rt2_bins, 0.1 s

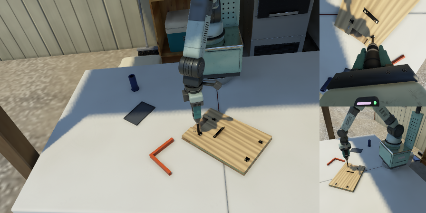R 454 -98 919, 0 1 -100, 99 17 0, 36. Camera 1205 -51 1654, -72 -19 -67, -10 98 -16

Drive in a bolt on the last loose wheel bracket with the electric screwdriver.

0 128 127 130 128 128 128 255
